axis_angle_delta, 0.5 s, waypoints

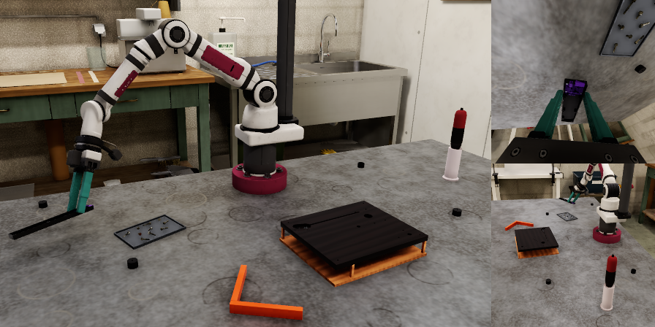R 115 -538 68, 42 -31 -85, 87 41 28, 40. Camera 1182 -538 537, -87 36 -34, 38 92 0

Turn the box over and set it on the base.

position: 1.1 0.4 4.5; rotation: 0.58 -0.59 -0.56 32.5; gripper: 3.5
